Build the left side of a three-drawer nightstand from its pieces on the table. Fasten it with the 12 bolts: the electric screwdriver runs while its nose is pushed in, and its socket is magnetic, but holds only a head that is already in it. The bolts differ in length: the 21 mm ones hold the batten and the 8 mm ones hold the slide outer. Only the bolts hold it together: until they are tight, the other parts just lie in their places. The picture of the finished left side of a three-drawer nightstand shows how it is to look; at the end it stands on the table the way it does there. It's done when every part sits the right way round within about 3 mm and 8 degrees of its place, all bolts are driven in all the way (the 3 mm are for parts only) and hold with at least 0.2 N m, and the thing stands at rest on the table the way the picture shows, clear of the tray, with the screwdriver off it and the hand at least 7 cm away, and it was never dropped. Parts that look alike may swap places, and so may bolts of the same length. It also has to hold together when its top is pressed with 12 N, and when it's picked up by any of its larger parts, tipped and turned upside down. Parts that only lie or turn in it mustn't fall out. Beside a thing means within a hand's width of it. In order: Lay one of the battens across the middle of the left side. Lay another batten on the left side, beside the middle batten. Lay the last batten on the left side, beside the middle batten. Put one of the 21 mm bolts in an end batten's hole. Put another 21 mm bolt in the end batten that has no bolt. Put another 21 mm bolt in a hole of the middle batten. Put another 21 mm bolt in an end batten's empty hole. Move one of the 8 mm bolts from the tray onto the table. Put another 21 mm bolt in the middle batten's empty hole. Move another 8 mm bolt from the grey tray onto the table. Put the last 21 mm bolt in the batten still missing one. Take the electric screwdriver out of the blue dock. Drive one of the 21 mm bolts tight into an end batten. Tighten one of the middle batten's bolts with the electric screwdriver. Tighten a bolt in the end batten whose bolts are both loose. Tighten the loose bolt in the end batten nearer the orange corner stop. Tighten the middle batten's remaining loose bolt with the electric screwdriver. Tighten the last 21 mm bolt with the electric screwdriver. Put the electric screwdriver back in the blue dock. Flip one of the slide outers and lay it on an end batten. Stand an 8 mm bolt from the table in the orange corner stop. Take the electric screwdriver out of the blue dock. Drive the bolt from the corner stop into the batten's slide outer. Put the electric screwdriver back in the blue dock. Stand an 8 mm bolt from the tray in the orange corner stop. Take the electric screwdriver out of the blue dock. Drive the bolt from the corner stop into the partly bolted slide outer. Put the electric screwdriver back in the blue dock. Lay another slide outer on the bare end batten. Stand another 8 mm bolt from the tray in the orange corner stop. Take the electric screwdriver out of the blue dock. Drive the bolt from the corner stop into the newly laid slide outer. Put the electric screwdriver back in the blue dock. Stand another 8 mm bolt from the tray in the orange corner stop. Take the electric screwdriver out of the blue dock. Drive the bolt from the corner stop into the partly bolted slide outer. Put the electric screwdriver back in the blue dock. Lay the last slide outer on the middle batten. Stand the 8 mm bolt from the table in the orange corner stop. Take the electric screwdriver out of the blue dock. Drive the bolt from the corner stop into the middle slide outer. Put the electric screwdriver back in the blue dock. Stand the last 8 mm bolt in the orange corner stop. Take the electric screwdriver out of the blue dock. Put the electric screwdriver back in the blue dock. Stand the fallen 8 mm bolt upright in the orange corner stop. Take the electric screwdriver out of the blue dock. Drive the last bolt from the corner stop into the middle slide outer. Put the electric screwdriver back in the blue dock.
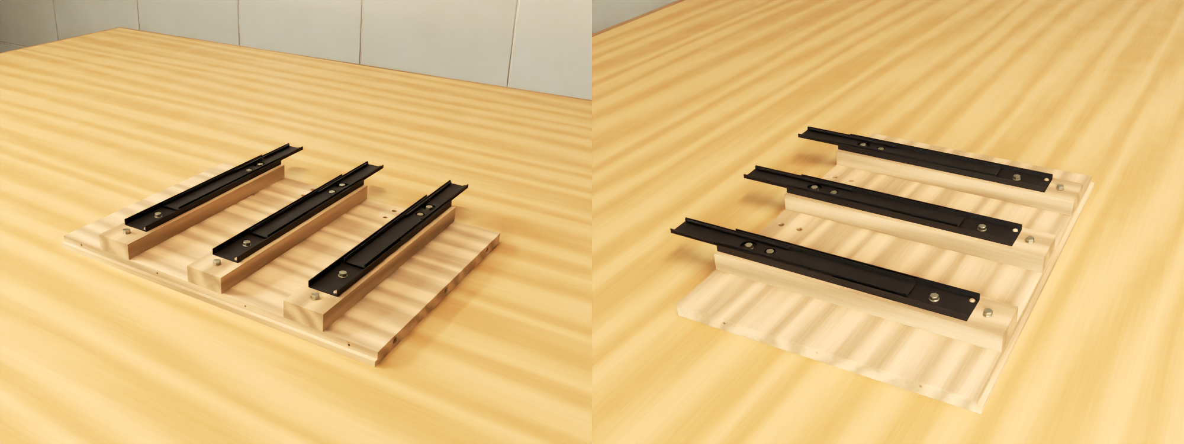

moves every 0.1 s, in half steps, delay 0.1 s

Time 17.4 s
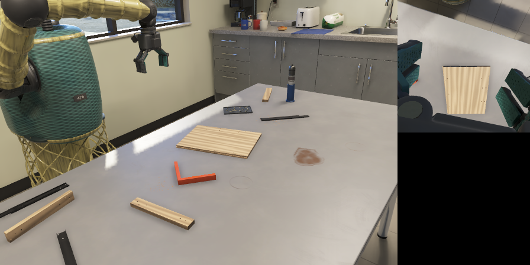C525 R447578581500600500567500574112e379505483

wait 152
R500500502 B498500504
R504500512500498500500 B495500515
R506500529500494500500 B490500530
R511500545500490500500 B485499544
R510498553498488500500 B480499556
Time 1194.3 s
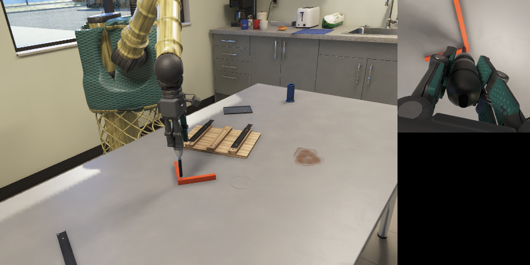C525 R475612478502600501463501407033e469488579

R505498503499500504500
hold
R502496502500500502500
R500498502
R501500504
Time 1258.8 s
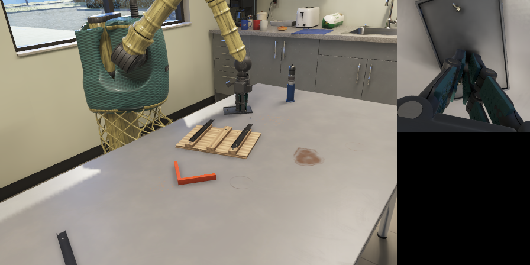C525 R548649636497600502554500584006e497483641

hold
hold
hold
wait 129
R498498500
R498494498500498500500
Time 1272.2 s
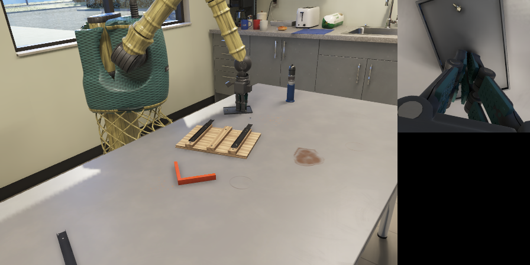C525 R548649636497600502554500584005e497483641

R497486494502496502500
R494476489503494506500
R491470477505488509500
R483468466506484513500
R477466451506480515500
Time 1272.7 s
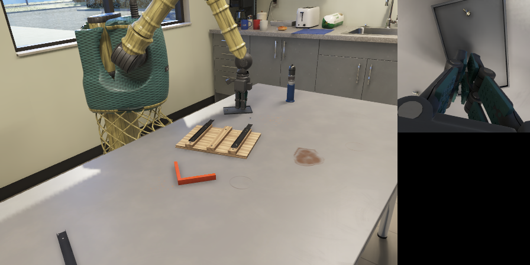C525 R547644633493600504549500587005e494481636

R471466440507476519500
R467468428507474523500
R461474415508472525500
R460482407508470525500
R462486404505470523500
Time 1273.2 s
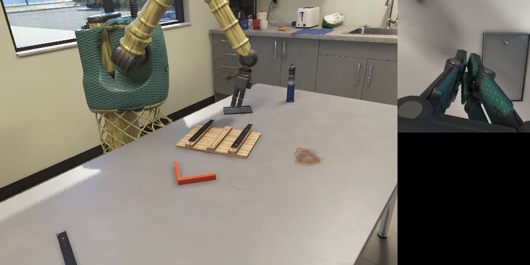C525 R537634613471596507525500597005e487480615

R464488404501472524500
R462488402499472524500
R460490405499472524500
R456494405499472524500
R454496408497472525500
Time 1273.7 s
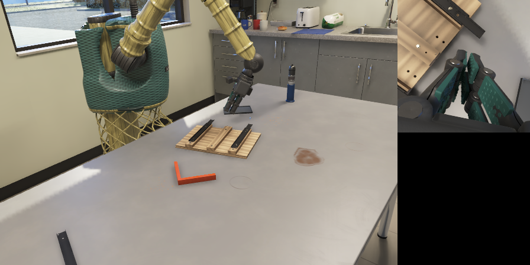C525 R528631589452588501501500600005e486484606

R458498407495472523500e512520484
R458498405495472523500
R458496405493472523500
R460496407491472522500
R459496409491472522500
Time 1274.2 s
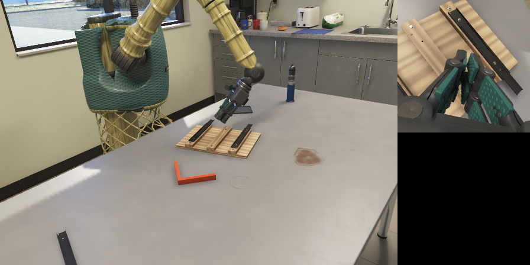C525 R515630560435574482474500596005e490490601

R459498409491472522500e522522501
R462500406489472522500
R464502406487470522500e529528506
R464502406487470520500
R462506404485470520500
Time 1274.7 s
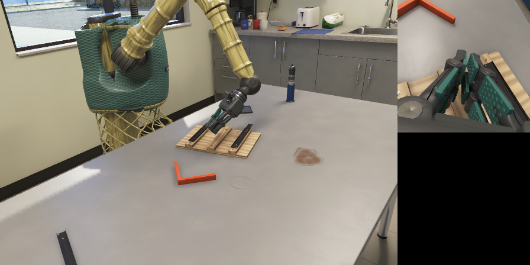C525 R504630534429558459450500586005e496497600

R462512404483468521500
R467514410483466521500e547548517
R470514421482468519500
R472512435484472514500
R478512449486476512500
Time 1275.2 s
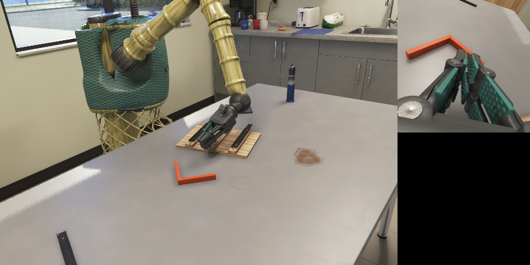C525 R494634509435537433428500570005e508510604

R484510462489480510500e532538514
R488508475493486507500
R494504487494490503500
R499502496
hold
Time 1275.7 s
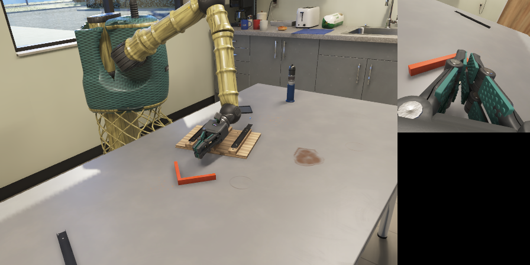C525 R491636501443527422419500559005e514517607

hold
hold
hold
hold
hold
hold
